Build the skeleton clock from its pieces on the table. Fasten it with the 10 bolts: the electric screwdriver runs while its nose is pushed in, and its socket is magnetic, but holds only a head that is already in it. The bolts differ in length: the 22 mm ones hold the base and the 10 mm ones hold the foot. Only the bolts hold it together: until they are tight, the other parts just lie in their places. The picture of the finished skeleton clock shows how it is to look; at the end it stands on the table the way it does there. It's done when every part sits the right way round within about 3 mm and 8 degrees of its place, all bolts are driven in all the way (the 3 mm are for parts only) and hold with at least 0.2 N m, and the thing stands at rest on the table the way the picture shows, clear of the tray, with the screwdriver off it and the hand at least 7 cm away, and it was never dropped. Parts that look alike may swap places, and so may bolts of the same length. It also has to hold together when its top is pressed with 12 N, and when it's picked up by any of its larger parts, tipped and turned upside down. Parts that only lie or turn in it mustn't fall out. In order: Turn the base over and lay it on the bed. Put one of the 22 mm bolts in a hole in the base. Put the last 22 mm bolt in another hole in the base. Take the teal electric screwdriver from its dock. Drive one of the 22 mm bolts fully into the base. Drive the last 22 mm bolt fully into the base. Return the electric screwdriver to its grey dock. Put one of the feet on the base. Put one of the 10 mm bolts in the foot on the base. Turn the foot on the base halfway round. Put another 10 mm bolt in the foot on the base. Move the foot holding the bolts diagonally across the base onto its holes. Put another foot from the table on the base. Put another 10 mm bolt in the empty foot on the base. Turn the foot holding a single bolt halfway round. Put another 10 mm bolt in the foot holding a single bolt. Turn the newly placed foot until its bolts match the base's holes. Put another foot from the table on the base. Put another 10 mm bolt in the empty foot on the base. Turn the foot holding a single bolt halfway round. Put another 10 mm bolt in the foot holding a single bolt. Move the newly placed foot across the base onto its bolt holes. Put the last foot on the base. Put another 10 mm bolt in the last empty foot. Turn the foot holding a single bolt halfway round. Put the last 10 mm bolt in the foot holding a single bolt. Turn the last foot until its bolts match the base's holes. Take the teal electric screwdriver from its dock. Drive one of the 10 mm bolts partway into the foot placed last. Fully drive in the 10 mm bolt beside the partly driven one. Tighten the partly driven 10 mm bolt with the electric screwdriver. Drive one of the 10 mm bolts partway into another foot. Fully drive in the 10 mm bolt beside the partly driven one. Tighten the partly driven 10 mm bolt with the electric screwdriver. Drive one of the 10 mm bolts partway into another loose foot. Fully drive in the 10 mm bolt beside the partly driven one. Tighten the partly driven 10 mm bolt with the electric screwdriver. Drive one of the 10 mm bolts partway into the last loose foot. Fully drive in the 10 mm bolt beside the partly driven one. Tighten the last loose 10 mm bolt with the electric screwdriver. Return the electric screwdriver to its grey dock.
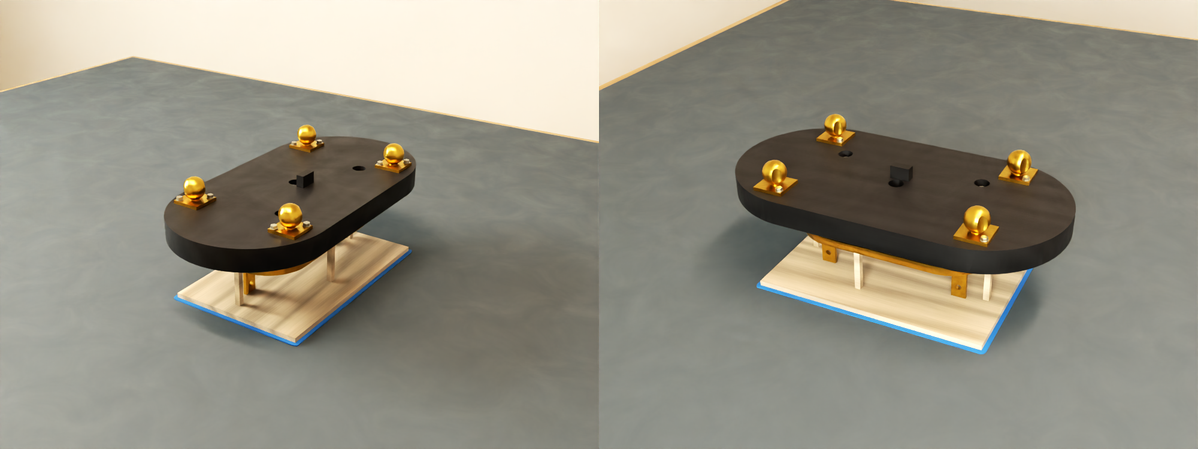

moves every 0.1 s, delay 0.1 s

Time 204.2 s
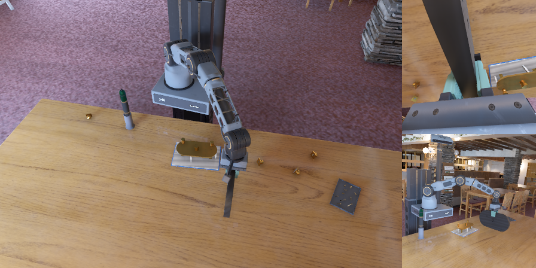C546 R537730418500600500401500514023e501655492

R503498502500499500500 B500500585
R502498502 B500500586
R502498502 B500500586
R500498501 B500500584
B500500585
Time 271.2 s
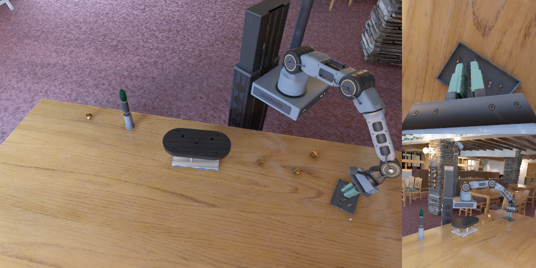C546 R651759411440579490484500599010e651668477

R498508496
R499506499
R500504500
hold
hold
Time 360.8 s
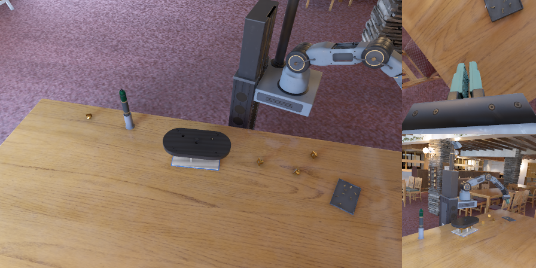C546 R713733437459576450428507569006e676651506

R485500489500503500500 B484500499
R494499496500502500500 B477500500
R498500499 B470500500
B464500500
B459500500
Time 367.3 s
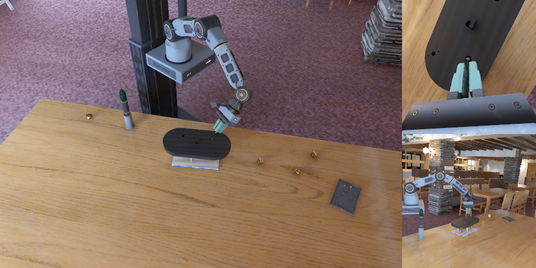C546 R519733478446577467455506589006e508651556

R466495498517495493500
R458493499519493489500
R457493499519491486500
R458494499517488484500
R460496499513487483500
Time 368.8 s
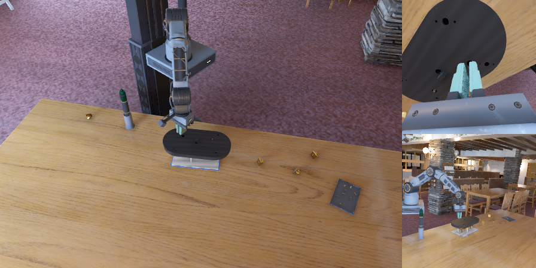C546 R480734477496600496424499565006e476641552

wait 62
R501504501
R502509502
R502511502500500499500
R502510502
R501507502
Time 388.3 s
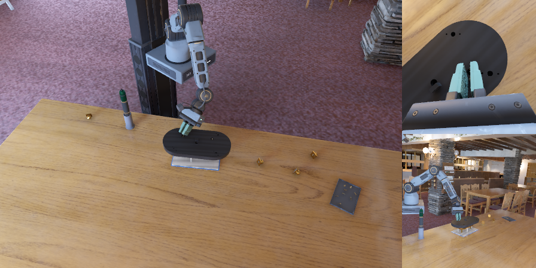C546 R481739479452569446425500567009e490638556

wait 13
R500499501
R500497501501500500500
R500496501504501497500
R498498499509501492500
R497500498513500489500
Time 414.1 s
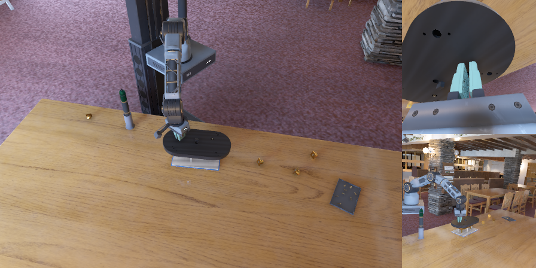C546 R479742476510599511425501566006e472652545

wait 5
R500500500500500500507
hold
hold
hold
hold
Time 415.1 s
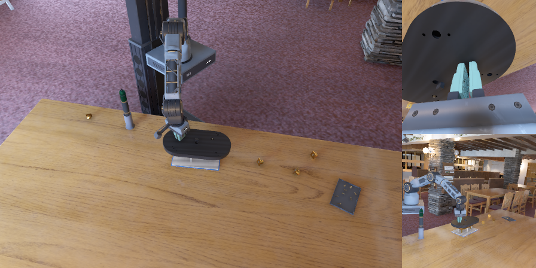C546 R479742476510599511425501566009e472652545

hold
R500499500
R500494500
R500489500
R500487500
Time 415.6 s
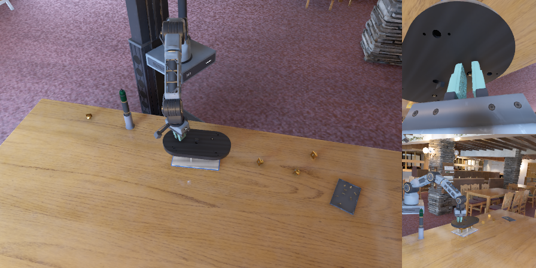C546 R479741476510599511425501566013e472652545

R500489500
R500493500
hold
hold
hold
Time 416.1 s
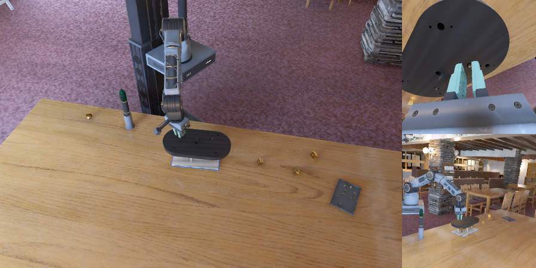C546 R479736476510599511425501566013e472649547

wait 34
R500500500500500500504
R496498501500499500500
R490494502500499500506
R480488504500498500500
R471482506500497500511
R465477509500496500500
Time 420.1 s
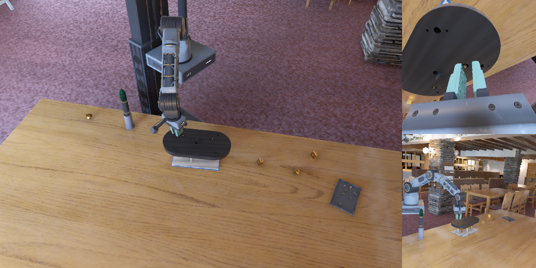C546 R474734477510599511424501565019e470647548

R460474511500495501506
R458473514501495501500
R459473516501496500506
R459474518501496500500
R459476520502495500506
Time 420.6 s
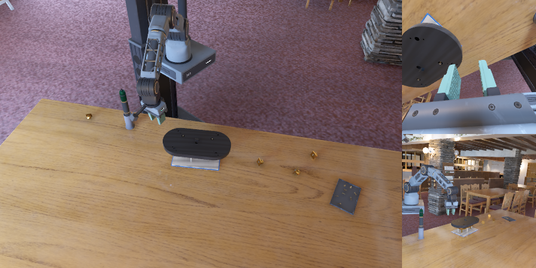C546 R453720484509599512419501558036e461637555

R459476523501495500500
R460477526501496500506
R462477528502496500500
R464477529502495500506
R465478532502495500500
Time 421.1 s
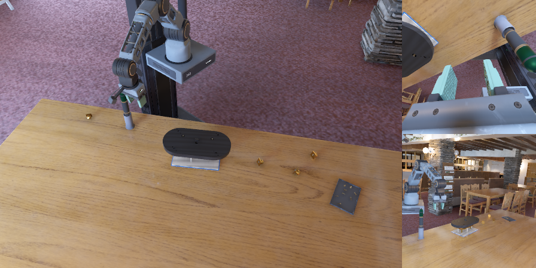C546 R430707497508599514414500551048e453628565

R466480534502496499505
R469486534502496499500
R472493533502496499500
R482503524501497500500
R491512513
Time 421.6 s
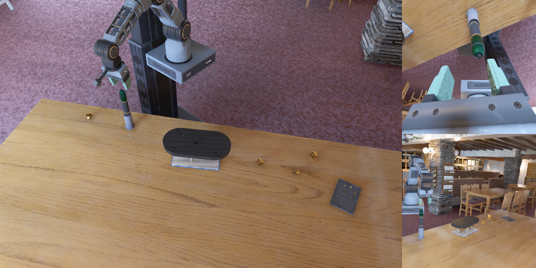C546 R413698516509598518410500544059e448621577

R497513504501499500500
R500509500
R500505500
hold
hold
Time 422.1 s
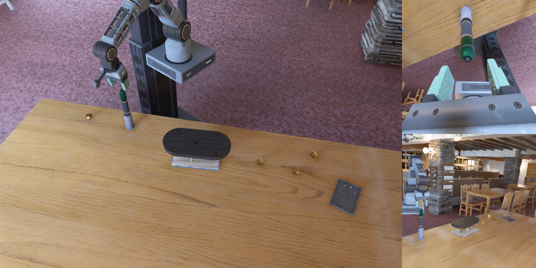C546 R410703519509598519409500542059e447621577

hold
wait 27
R501503500
R501508500500500500503
R502515501
R502520501499501500497
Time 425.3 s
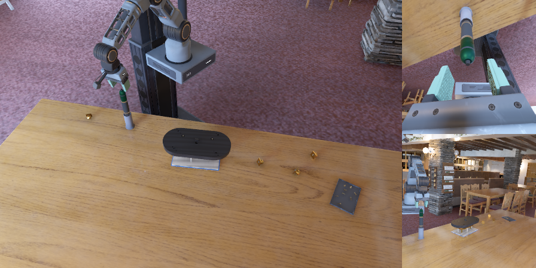C546 R411705519509598519409500542059e447622576

R501524501
R500526500500500500497
R500525500
R500522500500500500497
R500516500
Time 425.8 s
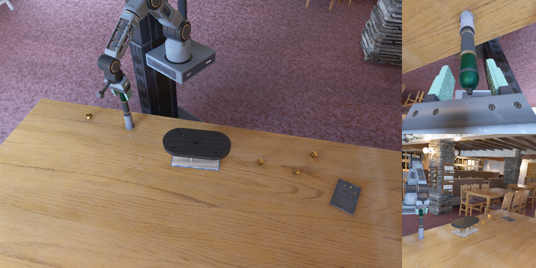C546 R411719520509598519410500543059e444625573

R500510500500500500497
R500504500500500500497
R500500500500500500497
hold
hold
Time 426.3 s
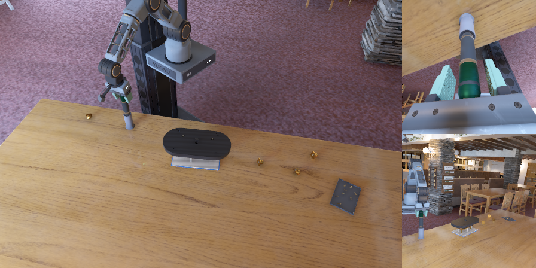C546 R411722520509598519410500543050e443627571

R500500500500500500497
hold
R500500500500500500497
hold
hold
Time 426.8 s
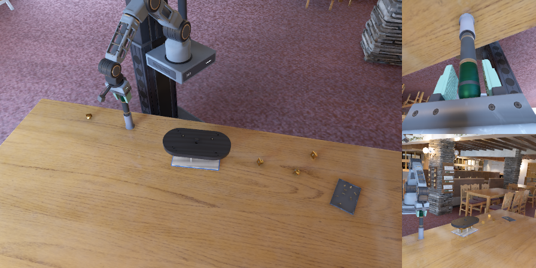C546 R411722520509598519410500543044e443627571

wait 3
R500500500500500500460
R500500500500500500460
R500500500500500500460
R500500500500500500460
hold
hold
R501500500
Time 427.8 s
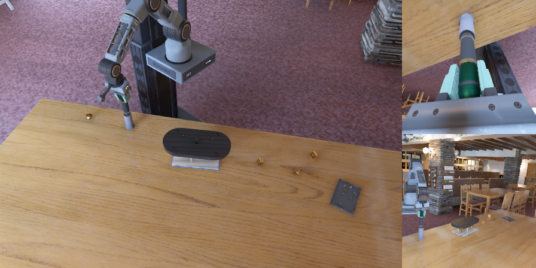C546 R411722520509598519410500543029e443627571

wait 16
R500499500
R500495500
R500488500
R500479500
R500471500
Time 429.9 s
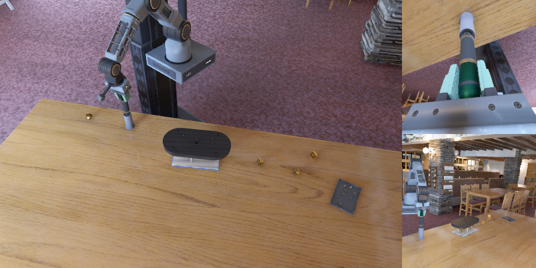C546 R411720520509598519410500543029e444626572

R500465500500499501500
R500464500
R500465500
R500471500
R500479500
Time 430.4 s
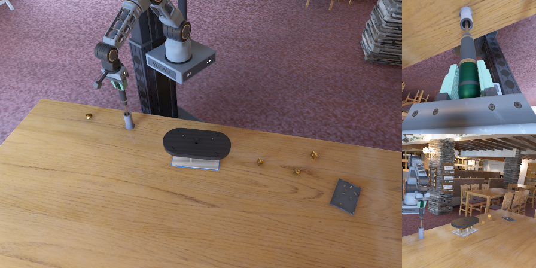C546 R411702520508598519409499542029e447621577

R500487500
hold
R500498500
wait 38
R500498500
R500495500
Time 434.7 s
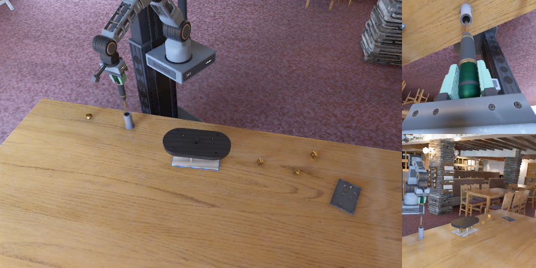C546 R411696520508598519409499542029e448619579

R500489499
R501482499
R505479494500502500500
R517485480499506500500
R529493468499508501500
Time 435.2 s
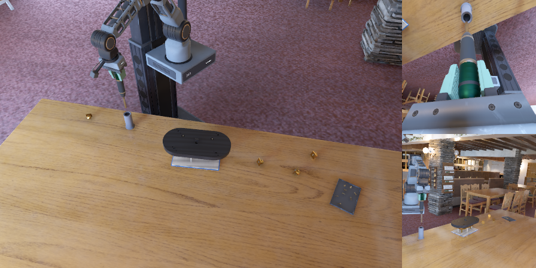C546 R412690518508598519410500543029e449619580

R536496464499510501500
R539497465499510501500
R542498466499510500500
R545499468499511500500
R547498471499511500500
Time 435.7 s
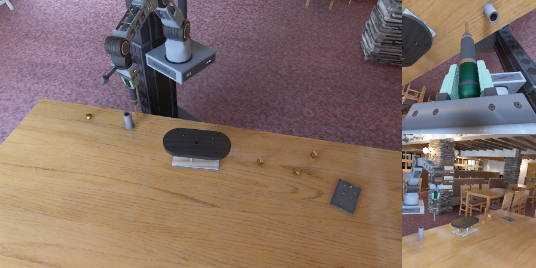C546 R431687500510598516419499559029e454623571

R549497474499510499500
R550497476499509499500
R550498478500509499500
R552498481500510499500
R551499484501510499500
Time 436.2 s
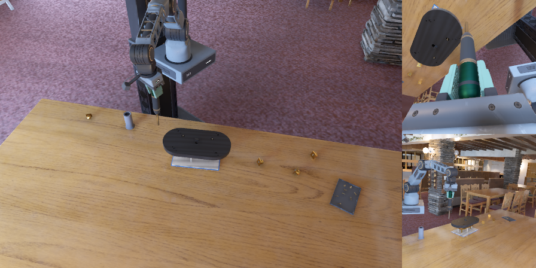C546 R458687485513598513432500573029e463629562

R548501488501508499500
R539505492500506499500
R523512496500504499500
R509516499
R501514500
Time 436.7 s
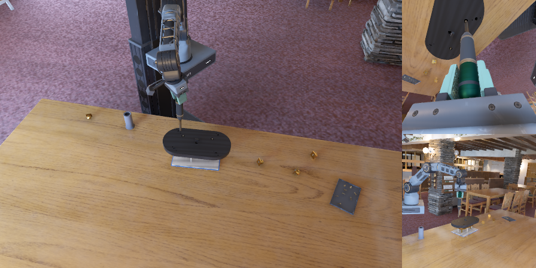C546 R481689479516598512442499582029e472633557

R500508500
hold
hold
hold
hold
hold
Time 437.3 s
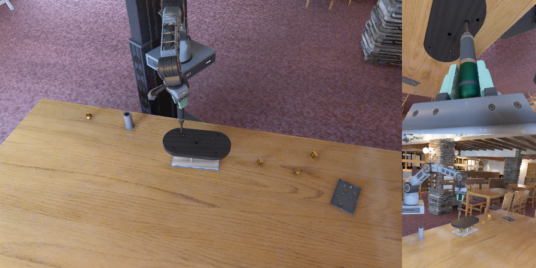C546 R481694479516598512443499582029e472634557

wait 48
R500500501
R502502502
R503505502
R503508502
R502508501
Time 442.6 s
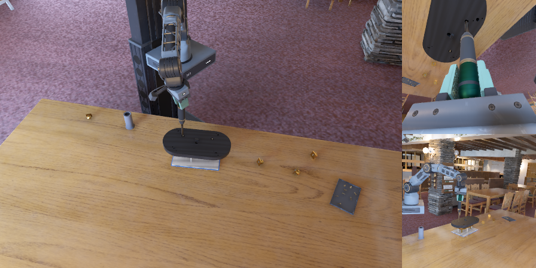C546 R482696479516598512443499582029e472633557

R501505500
R501503500
R500502500
R500502500
R500502500
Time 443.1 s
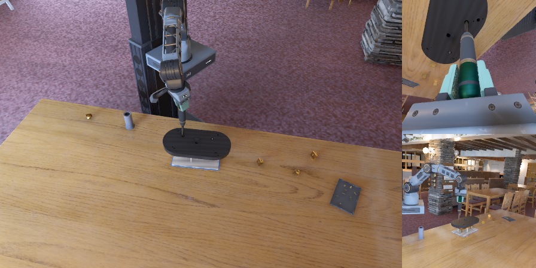C546 R483698479516598512442499582029e472634557

hold
hold
R500502500
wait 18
R500504500
hold
hold
R500504500
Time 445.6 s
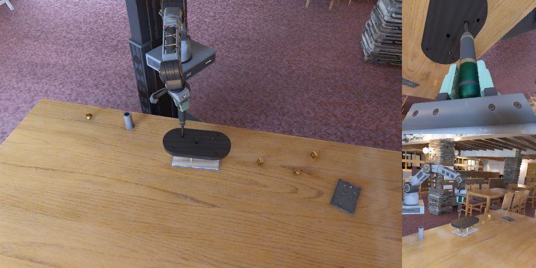C546 R483699479516598512442499582029e472634557

hold
R500504500
hold
R501504500
hold
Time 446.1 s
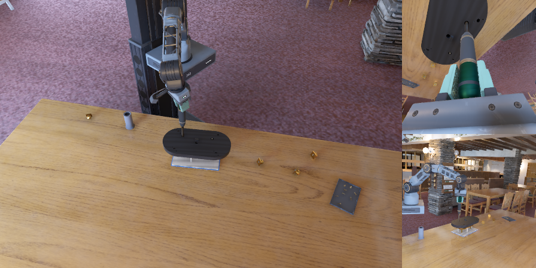C546 R483699479516598512443500582029e472634557

R500504500
hold
R500504500
hold
R501505500
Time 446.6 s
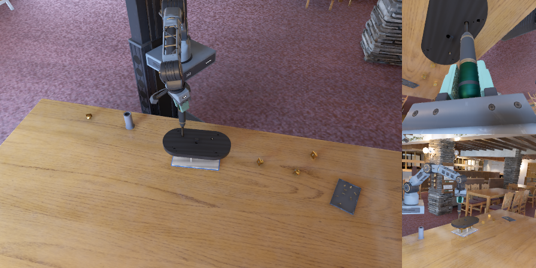C546 R483700479516598512442500582029e472634557

hold
hold
hold
hold
hold
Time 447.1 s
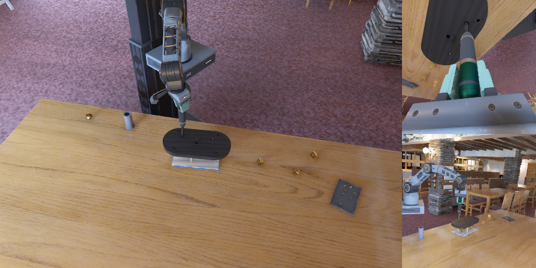C546 R483700479516598512442499582029e473634557

R500504500
R500505500
hold
hold
hold
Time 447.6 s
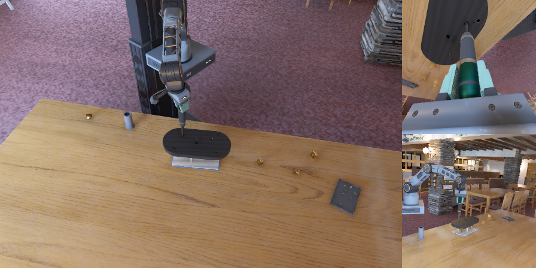C546 R483700479516598512442500582029e472634557

hold
hold
hold
R501505500
hold
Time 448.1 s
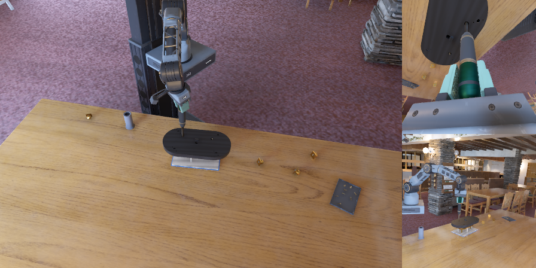C546 R483700479516598512442500582029e472634557

hold
hold
hold
hold
R500505500
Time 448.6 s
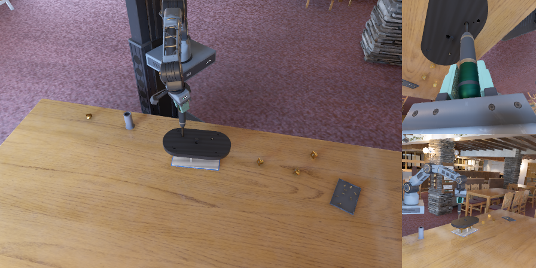C546 R483700479516598512442499582029e473634556

hold
hold
hold
hold
hold
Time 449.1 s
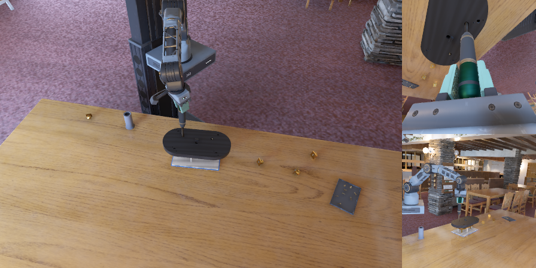C546 R483701479516598512442500582029e472634556

hold
hold
R501505500
hold
hold
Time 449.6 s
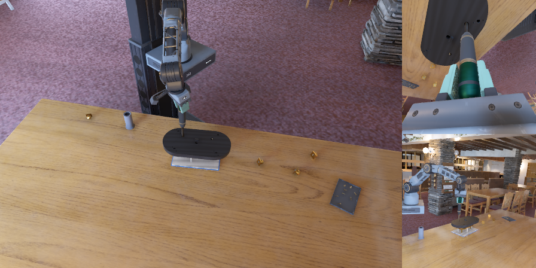C546 R483701479516598512442499582029e472634556

hold
hold
R500505500
hold
hold
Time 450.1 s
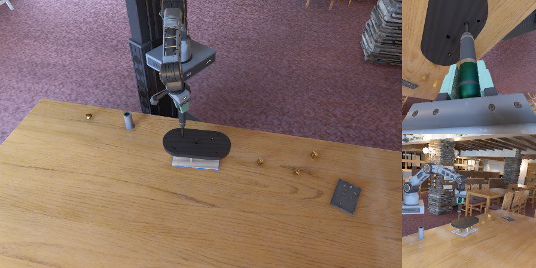C546 R483701479516598512442500582029e472634556

hold
hold
hold
R501505500
hold
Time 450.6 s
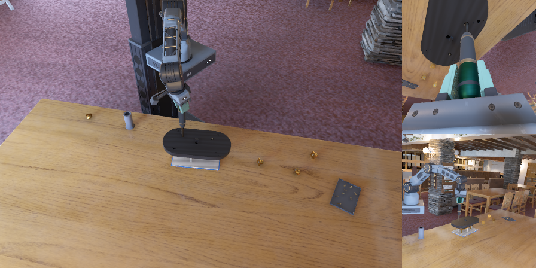C546 R483701479516598512442500582029e472634556

hold
R500505500
hold
hold
hold
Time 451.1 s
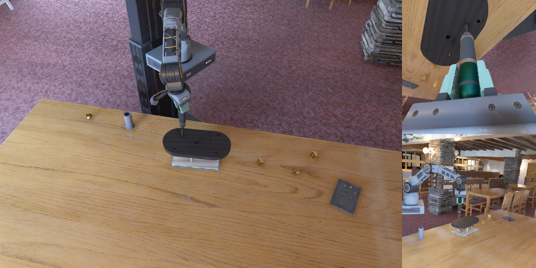C546 R483701479516598512442500582029e472634556

hold
R501505500
hold
hold
R500505500
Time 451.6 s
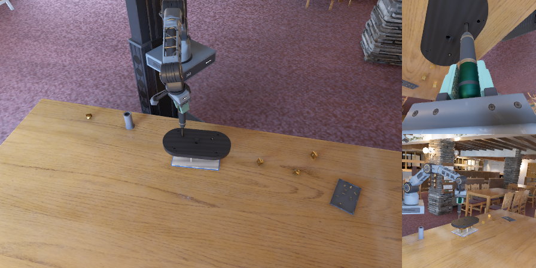C546 R483701479516598512442499582029e473634556

hold
hold
hold
hold
hold
R501505500
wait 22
R500503500
R500499501
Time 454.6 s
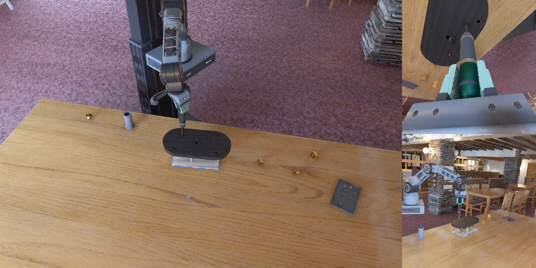C546 R483701479516598512442499582029e472634556

R501494501
R501491500
R501486500
R499484500
R497488499
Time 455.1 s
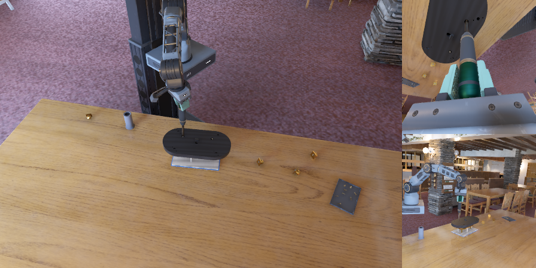C546 R483697479516598512442500582029e473634557

R496493497
R497497498
R498499499
hold
hold
hold
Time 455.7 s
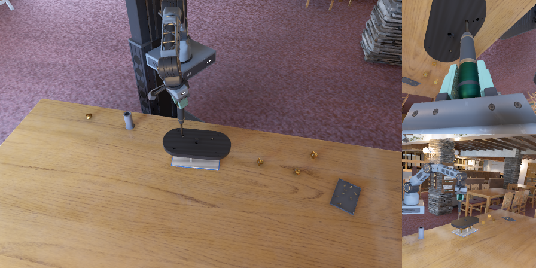C546 R481694479516598512443499582029e472634557

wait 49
R500496500
R500493500
R507490500500503500500
R516489499500508500500
R530491497500513500500
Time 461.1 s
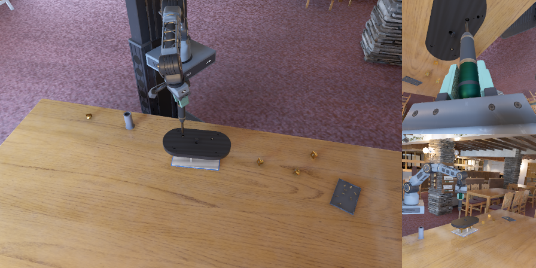C546 R483691478517598511446499584029e472634557

R542495495500519500500
R549498494500522500500
R550499494500522499500
R543502495500519499500
R534506496500515500500
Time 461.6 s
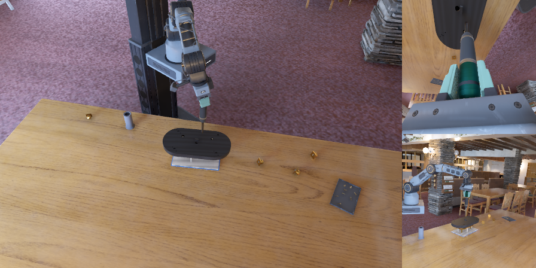C546 R507690475520598505479499598029e481635556

R520508498500510500500
R507508499
R500504500
R499501500
hold
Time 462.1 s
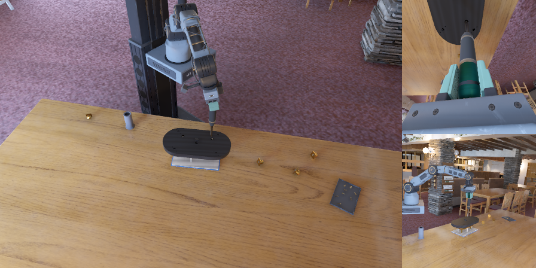C546 R515694474520598503491499600029e485638555

hold
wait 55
R500499500500501500500
R500499500500503500500
R500499501500507500500
R500499501500511500500
